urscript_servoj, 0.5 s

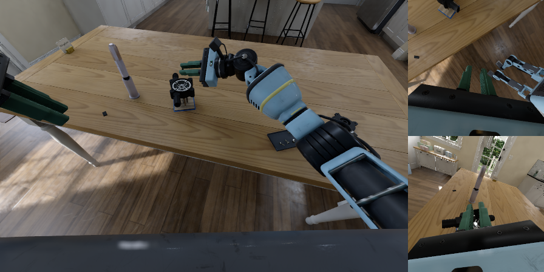R joints 93 9 -47 56 -74 47 -92, 708 59 950, 29 93 -21, 85 -15 51, 14. L joints 120 72 -58 128 -70 89 1, 404 256 1049, 21 -37 -91, -87 -50 0, 20. Torso joints 355. Base. Head -1 54. Camera 205 -1 1246, 59 -1 -81, -2 -100 0
servoj([1.6294, 0.1529, -0.8282, 0.9812, -1.2846, 0.8192, -1.6050]) # right
rq_move(223) # right
servoj([2.0954, 1.2508, -1.0095, 2.2395, -1.2186, 1.5562, 0.0156]) # left
rq_move(208) # left
set_torso([0.355])
set_base([0.000, 0.000, 0.0000])
set_head([-0.0184, 0.9430])

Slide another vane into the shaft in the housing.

servoj([1.4777, 0.0624, -0.7086, 0.9357, -1.2056, 0.5068, -1.4209]) # right
rq_move(235) # right
set_base([0.000, 0.000, -0.0001])
